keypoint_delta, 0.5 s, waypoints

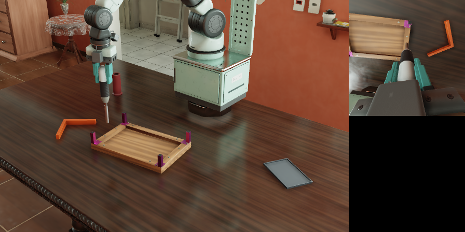R -255 567 1400, 0 100 0, -97 0 26, 33. Camera 815, 0 46 89, 100 0 0

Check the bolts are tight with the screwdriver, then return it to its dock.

R525534536468500510531500493
